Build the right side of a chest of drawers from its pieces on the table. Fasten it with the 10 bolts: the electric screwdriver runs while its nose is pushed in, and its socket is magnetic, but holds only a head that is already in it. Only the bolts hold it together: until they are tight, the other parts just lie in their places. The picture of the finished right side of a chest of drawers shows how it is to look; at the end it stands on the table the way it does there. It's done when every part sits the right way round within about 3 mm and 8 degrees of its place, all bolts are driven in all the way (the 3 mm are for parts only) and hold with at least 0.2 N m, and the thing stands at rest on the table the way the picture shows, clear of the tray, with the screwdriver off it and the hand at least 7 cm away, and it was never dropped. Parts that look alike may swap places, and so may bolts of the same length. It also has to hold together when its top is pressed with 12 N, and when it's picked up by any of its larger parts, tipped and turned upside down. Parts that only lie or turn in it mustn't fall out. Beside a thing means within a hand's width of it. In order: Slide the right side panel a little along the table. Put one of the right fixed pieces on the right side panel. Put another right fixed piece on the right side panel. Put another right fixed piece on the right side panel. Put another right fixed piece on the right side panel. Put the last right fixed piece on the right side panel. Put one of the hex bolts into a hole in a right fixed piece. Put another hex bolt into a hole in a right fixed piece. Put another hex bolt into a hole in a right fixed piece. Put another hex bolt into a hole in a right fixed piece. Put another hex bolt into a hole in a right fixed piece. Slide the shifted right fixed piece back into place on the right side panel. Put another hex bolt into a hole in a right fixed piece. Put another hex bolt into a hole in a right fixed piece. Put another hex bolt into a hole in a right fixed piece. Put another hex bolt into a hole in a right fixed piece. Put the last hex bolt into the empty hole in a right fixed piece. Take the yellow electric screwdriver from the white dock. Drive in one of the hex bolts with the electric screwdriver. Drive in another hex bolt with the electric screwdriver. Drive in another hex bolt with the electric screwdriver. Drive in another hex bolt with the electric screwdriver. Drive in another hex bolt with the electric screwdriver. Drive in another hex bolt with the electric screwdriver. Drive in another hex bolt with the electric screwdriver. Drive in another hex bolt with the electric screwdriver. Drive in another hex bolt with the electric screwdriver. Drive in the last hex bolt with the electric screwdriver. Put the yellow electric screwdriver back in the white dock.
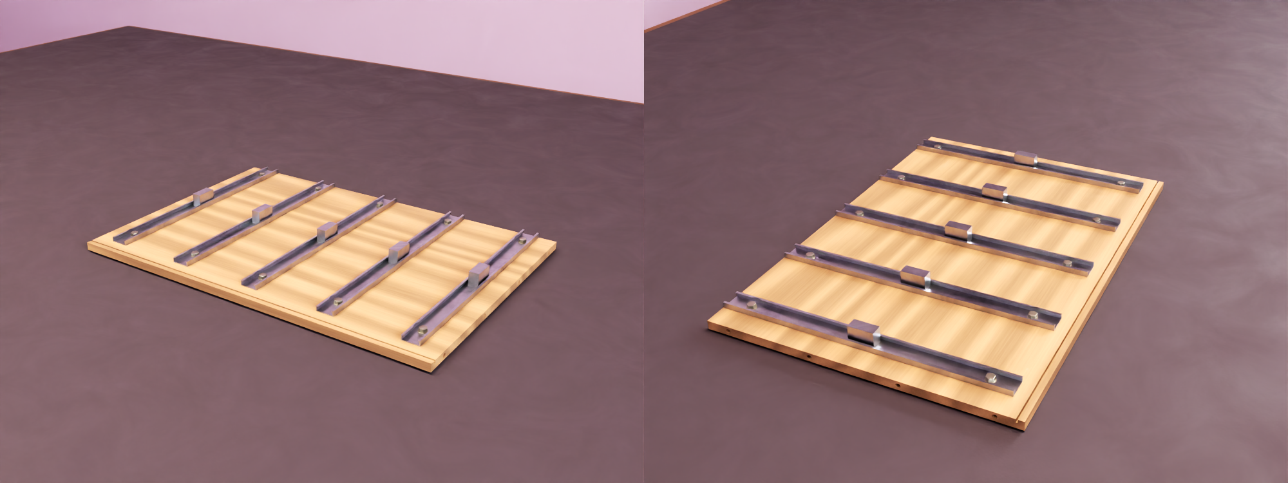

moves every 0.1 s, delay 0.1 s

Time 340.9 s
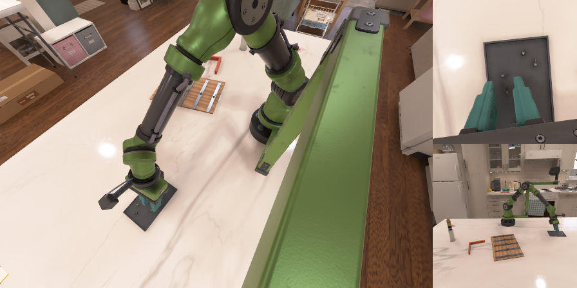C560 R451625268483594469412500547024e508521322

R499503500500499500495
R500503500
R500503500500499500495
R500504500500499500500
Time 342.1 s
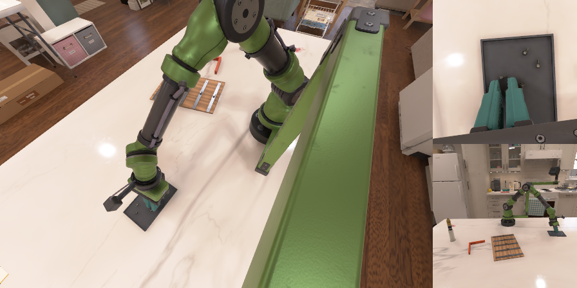C560 R451629268484594469411500545011e506524321

hold
hold
hold
R500500500500500500497
hold
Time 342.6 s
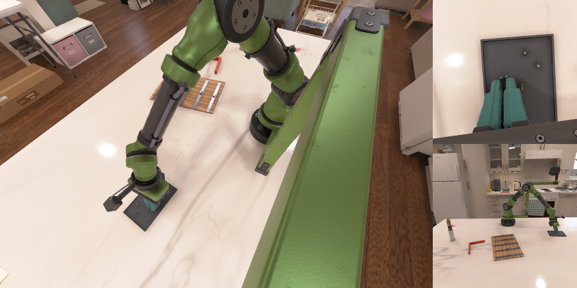C560 R451629268484594469411500545006e506524321

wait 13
R500498500
R500495499
R501490501501497499500
R502485506502493499500
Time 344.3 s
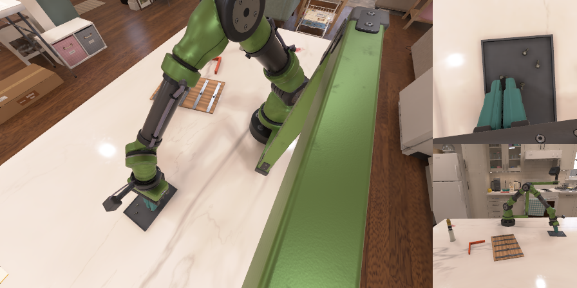C560 R451628268484594469411500545006e506523321

R504482515503486499500
R508482524504478498500
R510485534506469498500
R510490543508462498500
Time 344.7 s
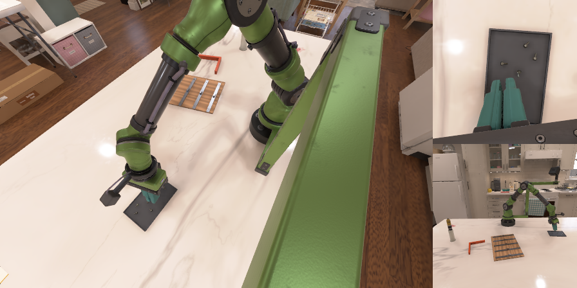C560 R453621274492595471404500526006e508520327

R510493549508458499500
R511493552507457499500
R512494554507456500500
R512495555506456500500
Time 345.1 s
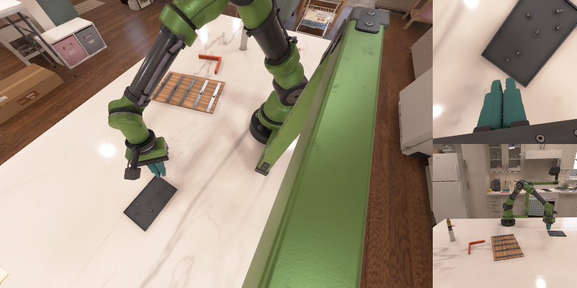C560 R457618294507598482405501468006e508517337

R512496556505456500500e508493523
R511496556505456500500
R511496556505456499500
R511497557504456499500
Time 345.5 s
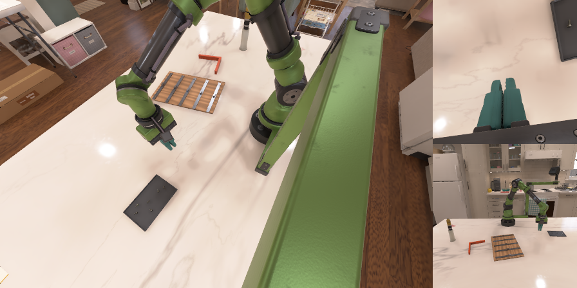C560 R463615320514599499450506414006e513513348

R511499557504457498500
R510501555505457498500
R508503554506458497500
R507505555507459497500
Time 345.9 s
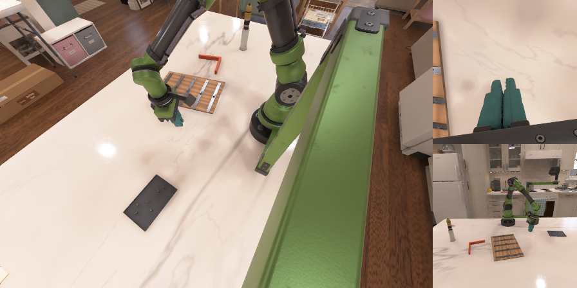C560 R467615341513598512503511401006e518511353

R506506557508459497500
R506508557509460497500
R507509556509462498500
R507509554510464499500
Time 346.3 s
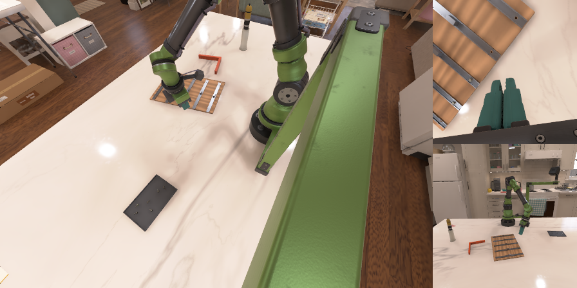C560 R470617365505596528559520422006e522509357

R505511546510470500500
R502513534508477501500
R501514521505484501500
R501513510503492501500
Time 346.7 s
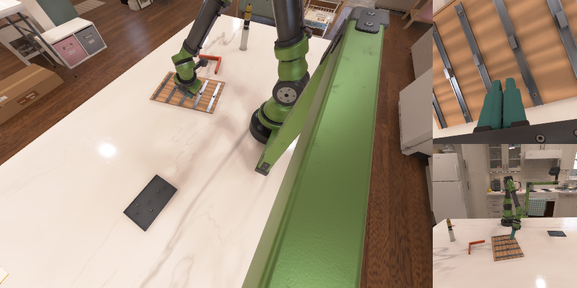C560 R472622384490591540586528458006e525508360

R501509503501497501500
R501505501
R500503501
hold
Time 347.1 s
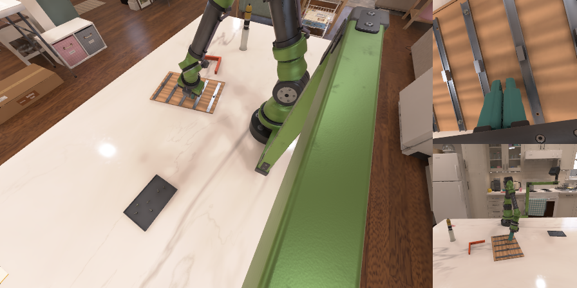C560 R472626387486590541589529465006e523510361

R500500500
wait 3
R500500500500500500505
hold
hold
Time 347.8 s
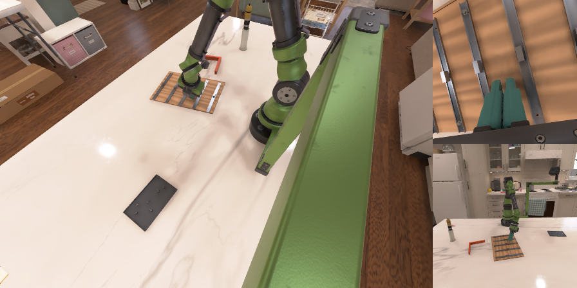C560 R472627387486590541589529465006e522510361

hold
R500500500500500499500
R499500500501500497500
R499500500502500494500e494504505
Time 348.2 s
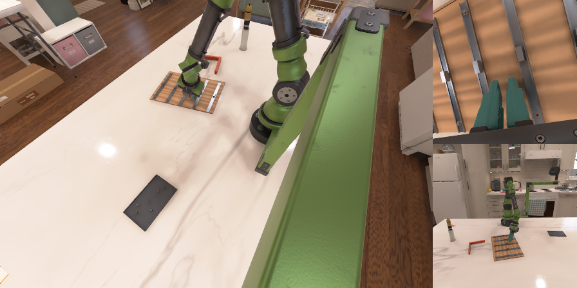C560 R472627387488590541590528465011e522510361

R499499499504499490500
R499498498505499486500
R498498496508498483500
R499498497511498482511
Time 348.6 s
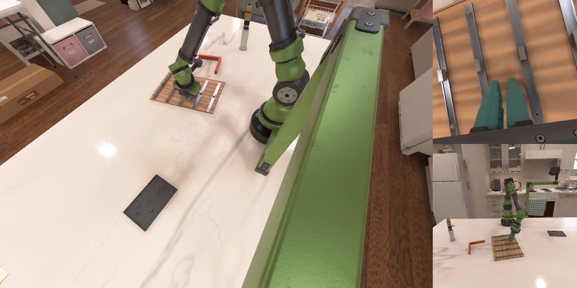C560 R472626387502588547593515468011e518512362

R498498498514498484500
R498498498516499487500
R499498497519499490500
R500499497522500492500
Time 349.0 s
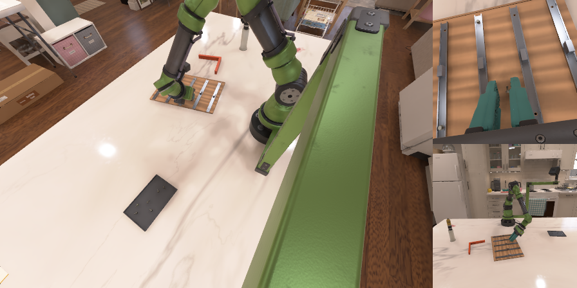C560 R471625385519574564596501471022e507519357

R500499497523500493500
R499499497522500494500
R499499497520500494500
R499500497518500495500
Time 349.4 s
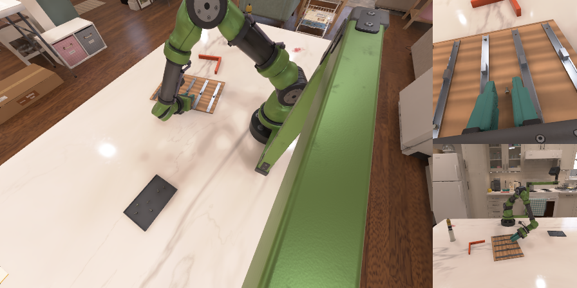C560 R471625384525548584596500472022e496529346

R499500498514500496500
R499500499510500497500
R500500499507500498500
R500500500504500499500
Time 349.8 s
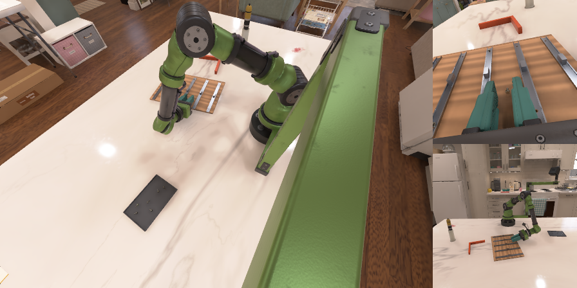C560 R470625383527529592596500471022e489539336

R500500500
hold
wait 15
R500500500500500499493
hold
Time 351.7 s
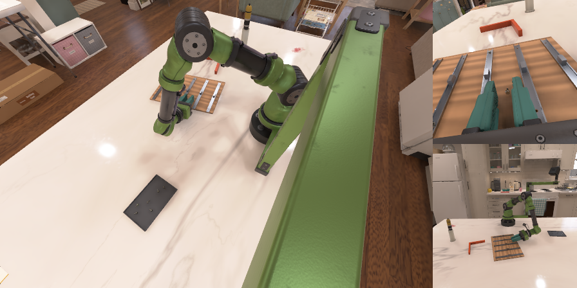C560 R470625383527528592596500471022e489540336

R501501501
R502501502
R502502503
R501502503
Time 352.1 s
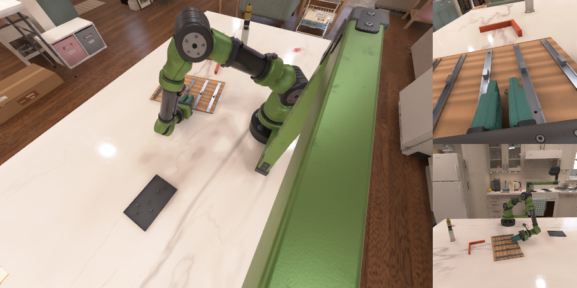C560 R471625384528527592596500471015e489540336

R501502503
R501501503
hold
R500500501
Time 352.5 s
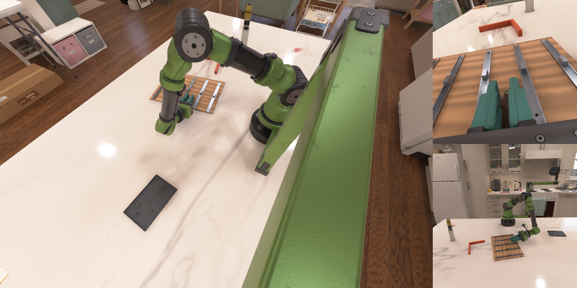C560 R471626385528527592596500471015e489540336

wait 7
R500500500500500500493
R500500501
hold
R500500500500500500496
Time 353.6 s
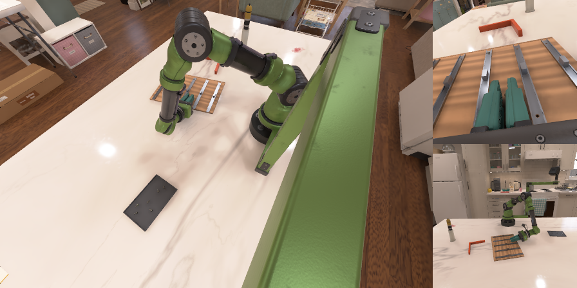C560 R471626385528527592596500471006e489540337

R500500500500500500497
hold
hold
R500500500500500500497
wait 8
R500499500
R500496500
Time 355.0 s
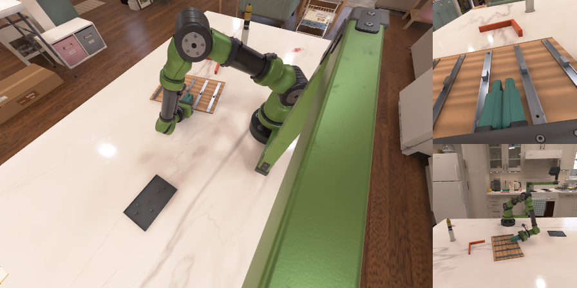C560 R471626385528527592596500471005e489540337

R500492500
R499488501499500501500
R499486504495499502500
R498485508491497503500
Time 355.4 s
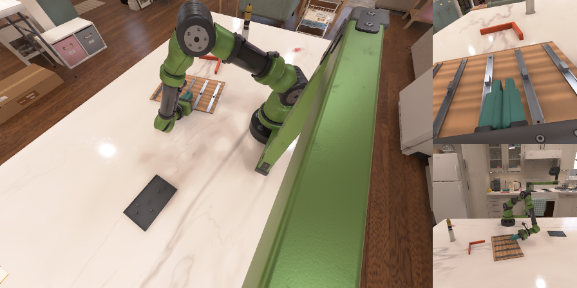C560 R471622385527529592596500472005e490538337

R497486513487495504500e523468525
R496490517482493504500
R496494519479491504500
R496496520477489504500
